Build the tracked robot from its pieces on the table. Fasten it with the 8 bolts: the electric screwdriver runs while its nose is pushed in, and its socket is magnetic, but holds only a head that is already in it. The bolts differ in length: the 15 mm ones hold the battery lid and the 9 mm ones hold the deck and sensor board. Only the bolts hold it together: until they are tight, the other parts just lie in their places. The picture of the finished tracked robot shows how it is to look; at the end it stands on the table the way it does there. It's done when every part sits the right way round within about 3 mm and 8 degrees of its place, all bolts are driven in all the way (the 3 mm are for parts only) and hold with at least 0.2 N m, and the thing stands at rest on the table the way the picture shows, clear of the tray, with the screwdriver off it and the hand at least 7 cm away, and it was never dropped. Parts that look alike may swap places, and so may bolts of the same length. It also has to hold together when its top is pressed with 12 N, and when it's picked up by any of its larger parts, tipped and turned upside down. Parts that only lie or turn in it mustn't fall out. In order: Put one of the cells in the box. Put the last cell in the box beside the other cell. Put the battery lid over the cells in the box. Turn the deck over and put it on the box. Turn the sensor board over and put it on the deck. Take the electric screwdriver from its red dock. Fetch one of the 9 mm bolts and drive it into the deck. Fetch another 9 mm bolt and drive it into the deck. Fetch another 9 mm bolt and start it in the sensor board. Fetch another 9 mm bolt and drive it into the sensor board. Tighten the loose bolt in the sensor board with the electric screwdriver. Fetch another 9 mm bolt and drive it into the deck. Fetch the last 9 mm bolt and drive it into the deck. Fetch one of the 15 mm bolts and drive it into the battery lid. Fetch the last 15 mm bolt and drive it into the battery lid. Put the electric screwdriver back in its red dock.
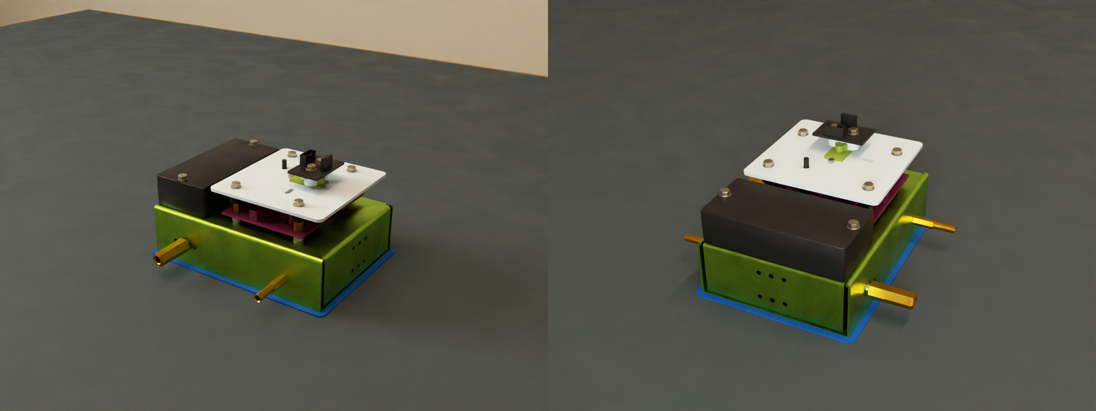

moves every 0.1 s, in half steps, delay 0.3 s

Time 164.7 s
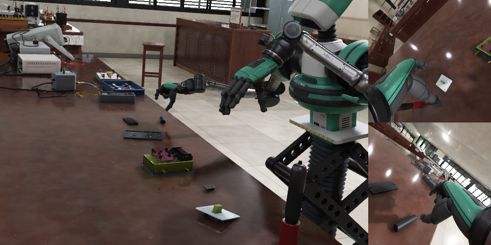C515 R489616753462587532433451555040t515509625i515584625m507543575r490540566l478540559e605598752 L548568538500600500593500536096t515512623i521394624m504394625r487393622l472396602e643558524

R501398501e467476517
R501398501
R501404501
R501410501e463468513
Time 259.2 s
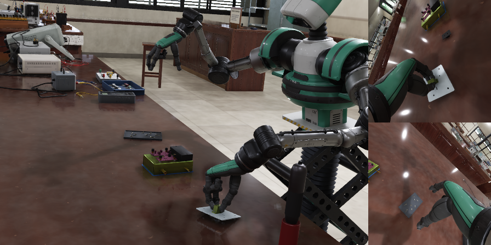C515 R491568688500600500407500464096t516488623i523604625m506604626r490540566l479539560e549576749 L536629522486598484575500434007t515466624i523444626m506444625r490457556l478458551e635576541

R481502468481496515500 L500470500
R476502459475496520500m500499500 L500466503501500501500
R476502457472496523500e520530501 L498464510504502502500
R482504457472494523500 L496462520508504503500
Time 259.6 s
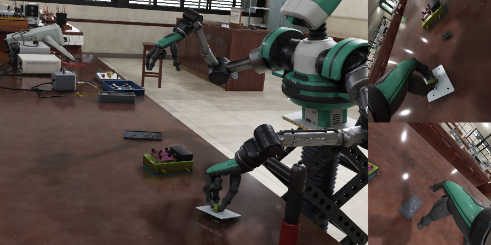C515 R490568686497600497407496464096t515489623i523604625m506606626r490540566l479539560e550577749 L536628522486598484575500434007t515466624i523445625m506444625r490457556l478458551e635575541

R489506459472494523500 L494454535514506506500
R497506462471494522500 L494446552519508509500
R503502465471492522500 L492438565525510512500
R507502466472492523500 L492436573528512515500
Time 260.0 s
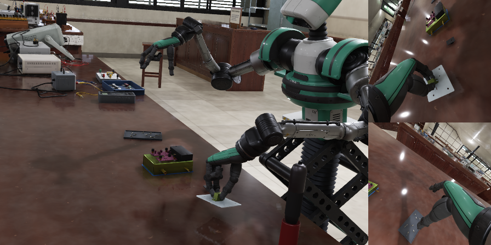C515 R485568676483596478410475463096t515489623i523604625m506605626r490540566l479539560e553583749 L535620524485598487574503433007t515466624i523445625m506444625r490457556l478458551e636573540

R510504466472492523500 L491438576528514515500
R511506468472490523500 L491442579529514514500
R514508468472488523500 L491446582532514514500e500510503
R517508468474488522500 L491452585532514514500
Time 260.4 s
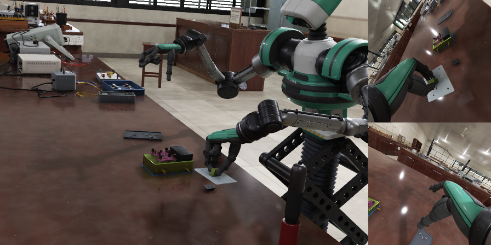C515 R484569667470585458418454466096t515489623i523604625m506605626r490540566l479539560e561592748 L533608538476597505568520429007t514466624i523445625m506444625r490457556l478458551e638573539

R518508470474488522500 L490452586532514517500
R518508470474486522500 L488452584532514517500
R517508468474486522500 L488456584532514517500
R515506469472484520500 L488458587532514517500
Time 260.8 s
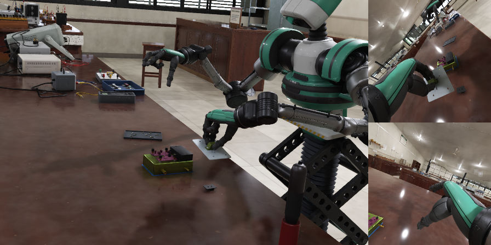C515 R487570659460567437432433471096t515489623i523604625m506605626r490540566l479539560e572603746 L531595558467589531556545430007t514466624i523445625m506444625r490457556l478458551e638576541

R515506469472482520500 L488460587531516515500e477532522
R517506471475482520500 L488458584531516515500t502483495
R518504470475482520500 L487458583533514515500
R517508474475482517500 L487464583533514515500
